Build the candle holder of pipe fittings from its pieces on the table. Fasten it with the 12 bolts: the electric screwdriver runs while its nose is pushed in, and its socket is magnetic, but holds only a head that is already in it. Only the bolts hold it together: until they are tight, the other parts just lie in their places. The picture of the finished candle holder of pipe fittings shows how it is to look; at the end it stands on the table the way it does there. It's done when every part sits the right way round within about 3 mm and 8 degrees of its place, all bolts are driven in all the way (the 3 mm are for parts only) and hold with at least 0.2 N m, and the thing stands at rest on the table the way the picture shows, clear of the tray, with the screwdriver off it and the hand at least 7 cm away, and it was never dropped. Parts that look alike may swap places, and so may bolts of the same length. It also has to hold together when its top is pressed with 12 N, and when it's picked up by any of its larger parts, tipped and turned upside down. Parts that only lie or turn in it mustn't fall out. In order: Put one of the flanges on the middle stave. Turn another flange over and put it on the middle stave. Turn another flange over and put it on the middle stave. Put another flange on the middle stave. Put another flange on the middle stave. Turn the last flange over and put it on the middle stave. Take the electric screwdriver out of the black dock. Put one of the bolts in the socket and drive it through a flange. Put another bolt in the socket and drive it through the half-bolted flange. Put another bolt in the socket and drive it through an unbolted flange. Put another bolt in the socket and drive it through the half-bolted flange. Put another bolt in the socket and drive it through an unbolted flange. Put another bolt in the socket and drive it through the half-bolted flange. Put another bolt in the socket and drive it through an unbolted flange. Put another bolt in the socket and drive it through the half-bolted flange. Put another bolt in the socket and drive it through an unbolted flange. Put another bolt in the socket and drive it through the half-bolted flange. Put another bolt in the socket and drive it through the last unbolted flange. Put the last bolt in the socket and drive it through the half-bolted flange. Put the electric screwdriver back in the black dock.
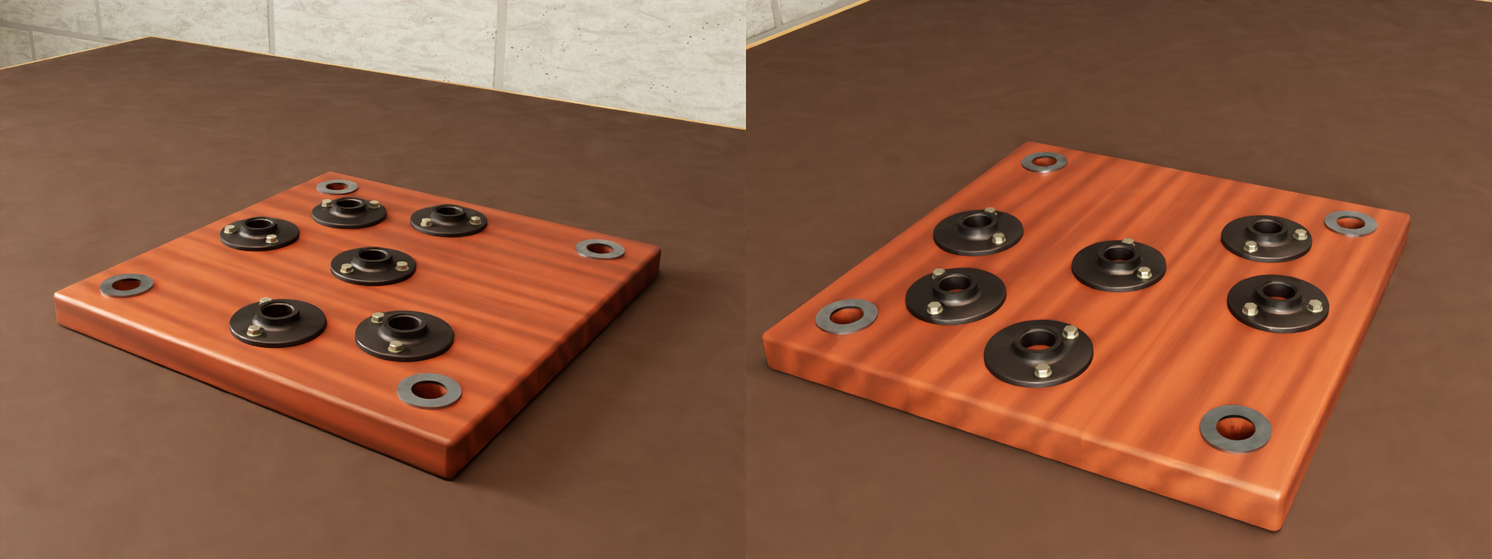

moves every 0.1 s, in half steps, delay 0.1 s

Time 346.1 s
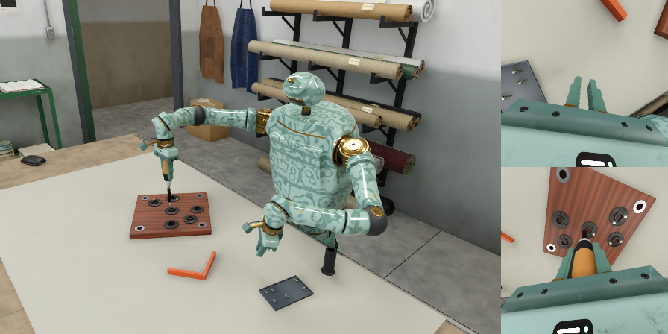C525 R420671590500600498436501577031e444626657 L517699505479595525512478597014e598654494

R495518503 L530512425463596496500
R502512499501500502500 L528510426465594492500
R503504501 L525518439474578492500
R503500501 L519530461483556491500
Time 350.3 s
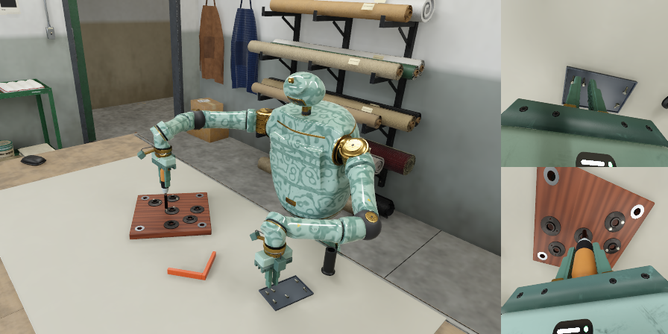C525 R419679591498600499436500577031e444630658 L525710484501600502589499547014e595659497

R505502497
R507500496
R504498500
R502498503
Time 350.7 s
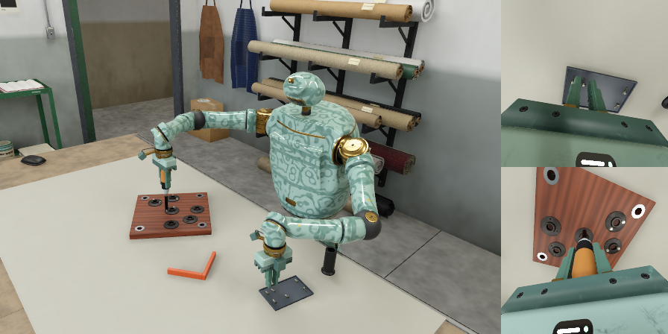C525 R420680590497600500436498577031e444630657 L525710484501600502589498546014e595659497

R499500505
R499500505
R499500503
R502500499
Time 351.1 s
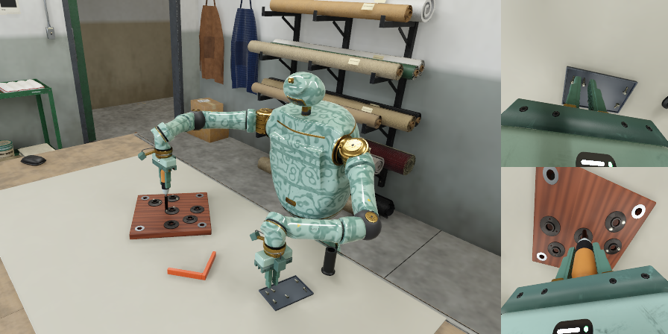C525 R420681591498600499436499577031e444631658 L525710484501600502589498547014e595659497

hold
hold
hold
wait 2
R500500500
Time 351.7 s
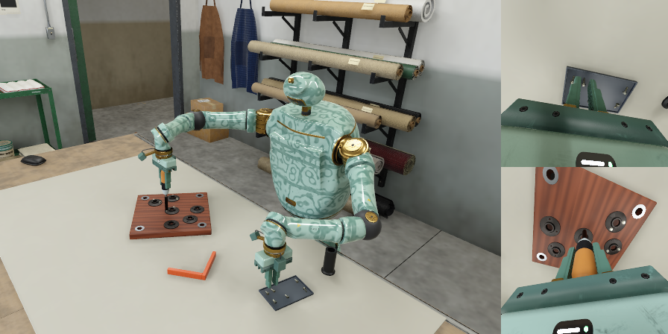C525 R420681591498600499436499577031e444631658 L525710484501600502589498547014e595659497

R503504501
R503508501
R503512501
hold
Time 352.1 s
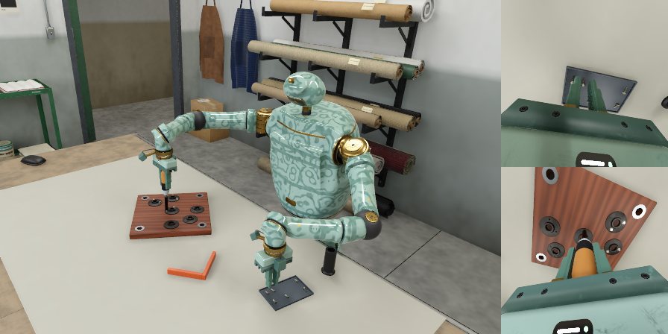C525 R420682591497600500436499577031e444632658 L525710484501600502589499547014e595659497

hold
R503508501
hold
R503510501
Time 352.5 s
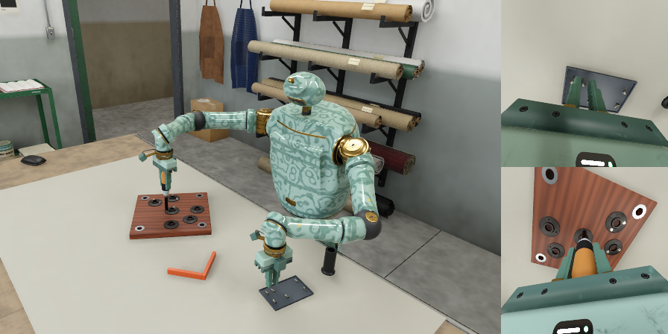C525 R420682591497600500436498577031e444632658 L525710484501600502589499547014e595659497

hold
hold
hold
hold
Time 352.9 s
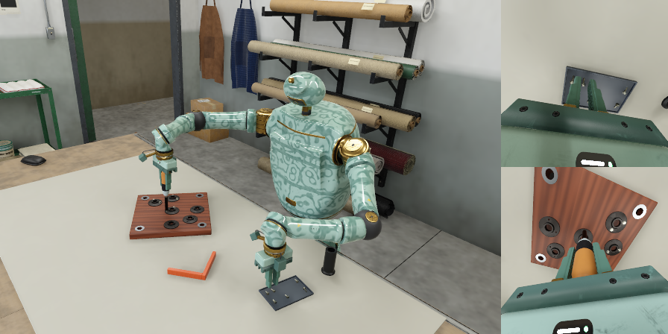C525 R420682591497600500436498577031e444632658 L525710484501600502589499546014e595659497

hold
R501510502
hold
hold
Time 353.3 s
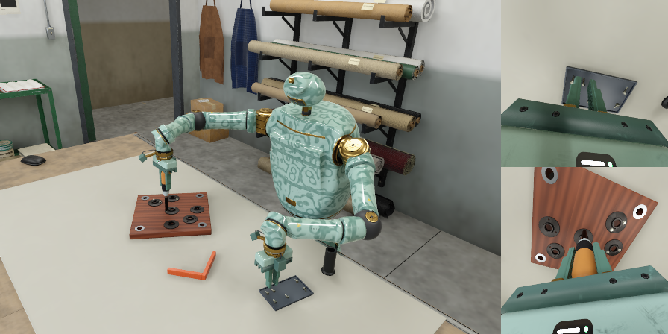C525 R420682591497600499436499577031e444632658 L525710484501600502589499546014e595659497

hold
R503510501
hold
R503510501
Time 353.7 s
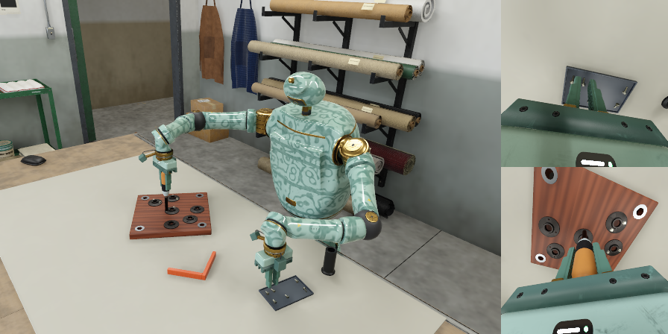C525 R420682591497600499436499577031e444632658 L525710484501600502589499547014e595659497

hold
R503510501
hold
R503510501
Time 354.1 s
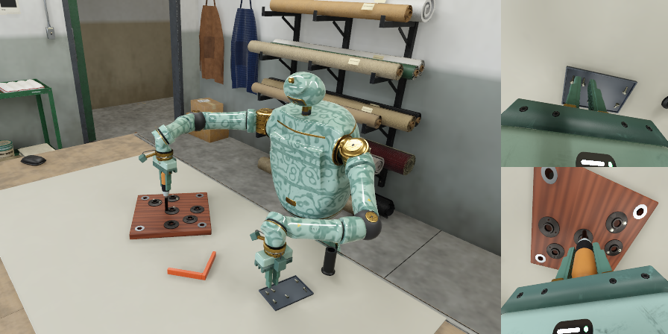C525 R420683591497600499436499577031e444632658 L525710484501600502589499547014e595659497

hold
R501512502
hold
hold
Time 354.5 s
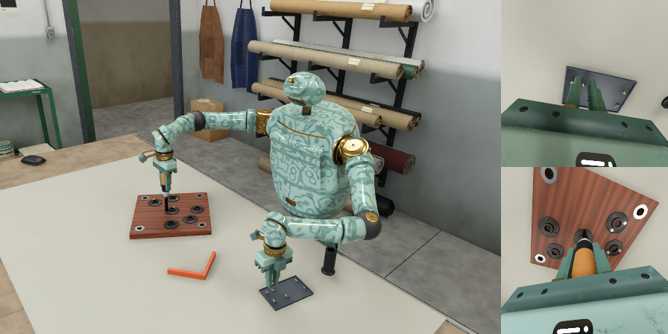C525 R420683591497600499436499577031e444632658 L525710484501600502589499547014e595659497

hold
hold
R503510501
hold
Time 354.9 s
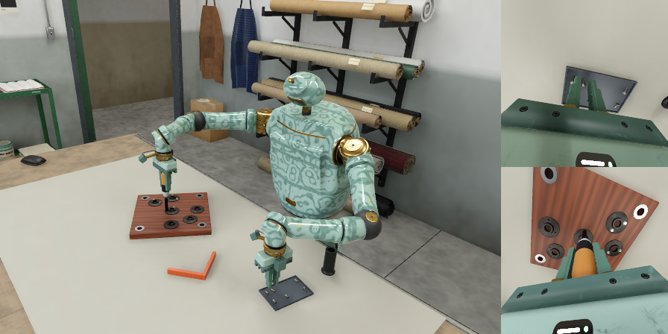C525 R420683591497600499436499577031e444632658 L525710484501600502589499547014e595659497

R503512501
hold
L500500500500500500496
L500504500
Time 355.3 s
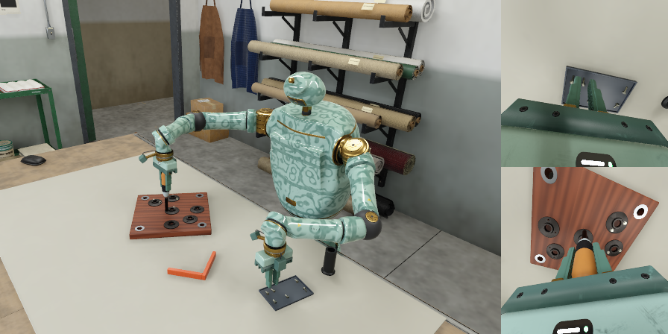C525 R420683591497600499436499577031e444632658 L525710484500600502589499546014e595659497

L500506500500502500500
L498508501500504500500
L498508501
L500508500
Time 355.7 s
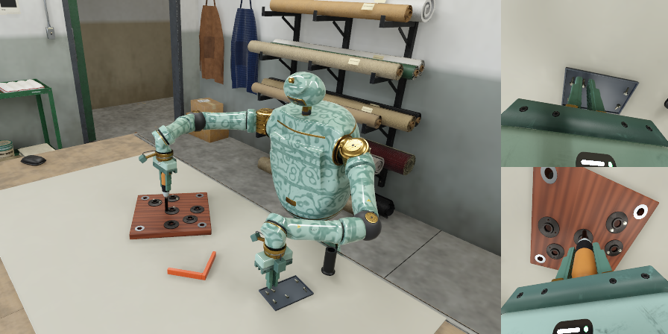C525 R420683591497600499436499577031e444632658 L525712484501600502589499545010e595660497

L499508498
L499508498
L500508500
L500508500
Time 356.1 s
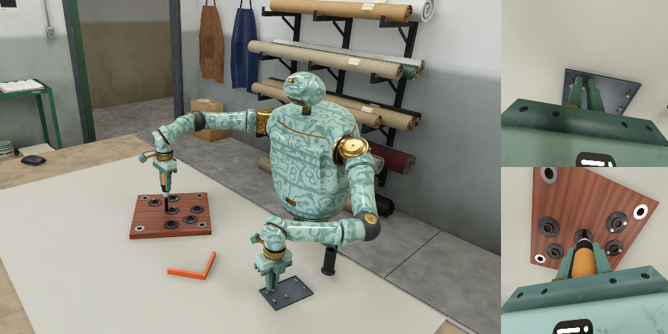C525 R420683591497600500436499577031e444632658 L525714484501600502589499545010e595661497

L500506500
L500506500
L500508500
hold
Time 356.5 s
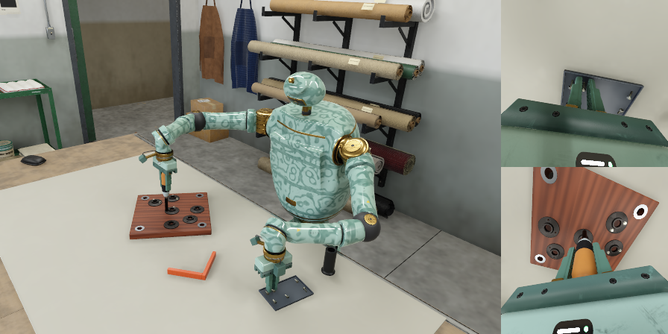C525 R420683591497600499436499577031e444632658 L525715484500600502589499545010e595662498

L500500500
hold
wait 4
L500500500500500500489
hold
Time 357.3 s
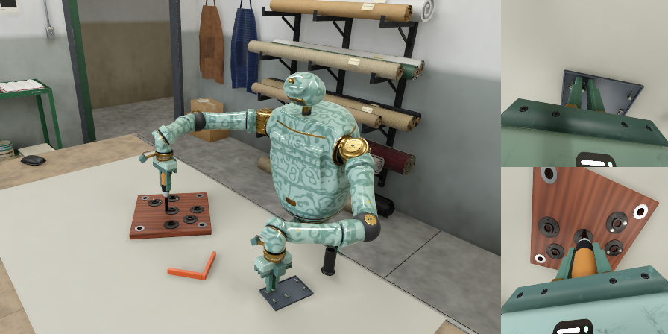C525 R420683591497600499436499577031e444632658 L525715484500600502589499545010e595662498

hold
hold
hold
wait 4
L498490501
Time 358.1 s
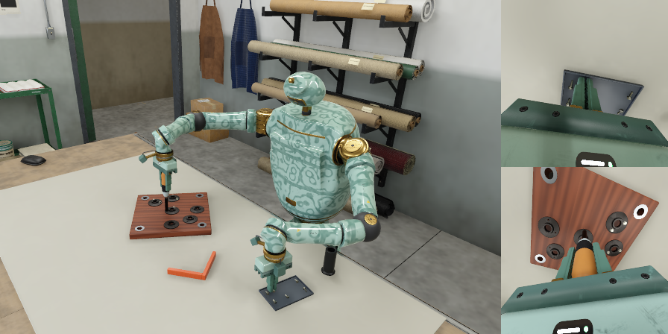C525 R420683591497600499436499577031e444632658 L525715484500600502589499545002e595662498

L498478501
L498474501
L498474501
L498482501
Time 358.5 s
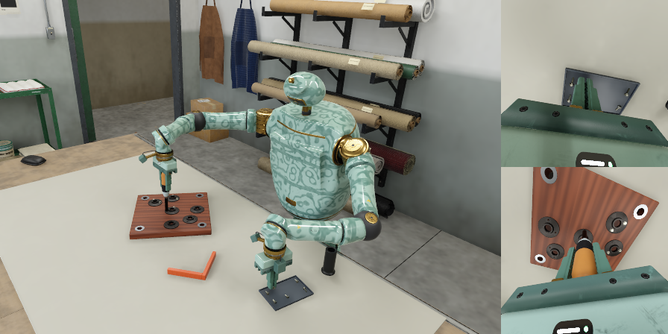C525 R420683591497600499436499577031e444632658 L525711484500600502589499545002e595659497

hold
hold
hold
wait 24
R501506502 L500492500
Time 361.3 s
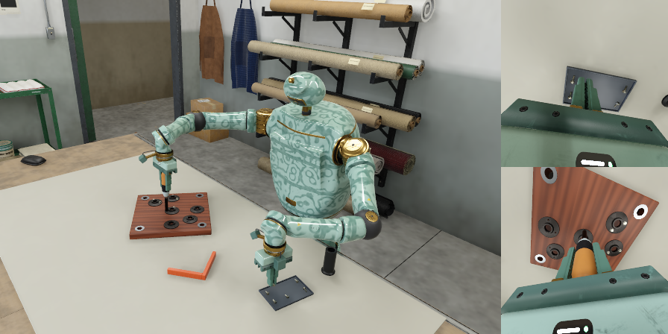C525 R420683591497600499436499577031e444632658 L525709484500600502589499545002e595659496

R501490502 L499474498
R501472502 L495462507504488502500
R501458502 L489462532510460506500
R511444498497500499500 L483468554517434509500
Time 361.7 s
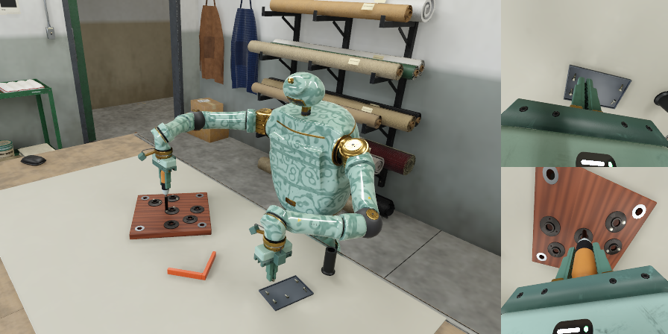C525 R420678591498600499436499577031e444629658 L523703487498600505582499557002e595655495

R533444490495500496500 L478478566527416510500
R556448481493500492500 L475486572533406509500
R580454474491500492500 L473490576537402504500
R595462472487500489500 L474490578541404499500
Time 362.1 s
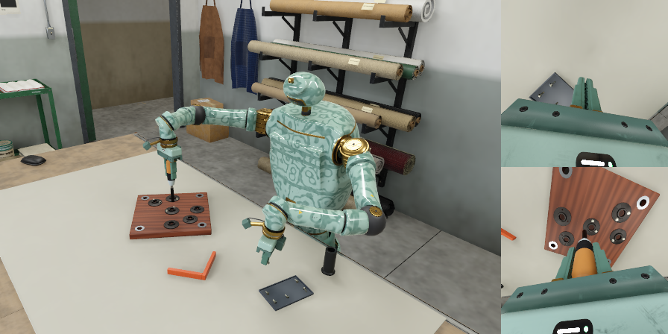C525 R431667587502600494436506577031e445624659 L518699503483597520527485595002e597654494

R599468470486500487500 L475488580545406497500
R599472470487500486500 L474486578547406493500
R599472470487498486500 L472484574551408489500
R596468470486498487500 L469484574555412484500
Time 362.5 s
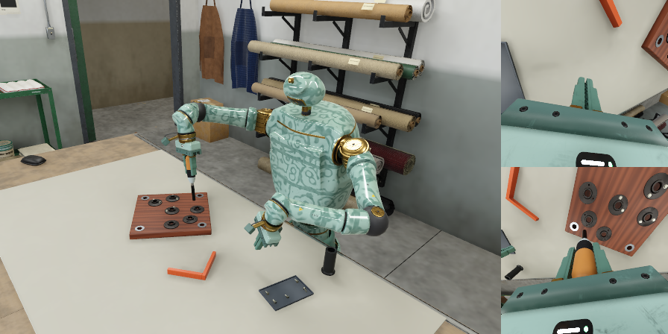C525 R453661580511598484437519575031e445621658 L511696520468588535459454579002e599654495

R595466468486500487500 L470484575558414480500
R595466468486500487500 L471484577560418476500
R597470471486500487500 L468482576564422474500
R590476476489500488500 L467480575566426471500
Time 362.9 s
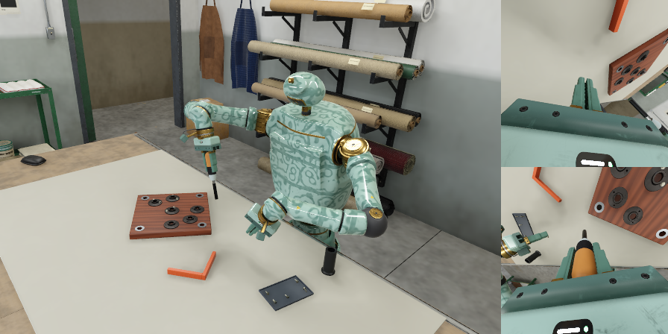C525 R474654574519595474439532573031e445619654 L504692537457576549418445513002e598657495

R571488479490500490500 L473480576569430467500e492524509
R552500482492500493500 L477482571567436468500
R529512486495500496500 L479486559559448470500
R513516490 L482490545549462476500
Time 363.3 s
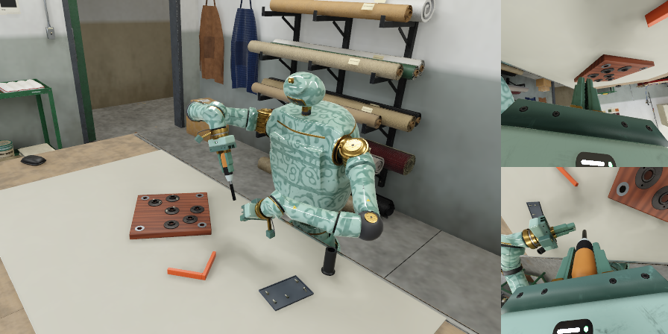C525 R485654570524592469441539571031e446619651 L498689550449563558415471456002e597660497

R503514494 L487494533532476484500
R502508496 L494496522521484488500
R502502499499500498500 L499496514514490492500
L501498509508494498500
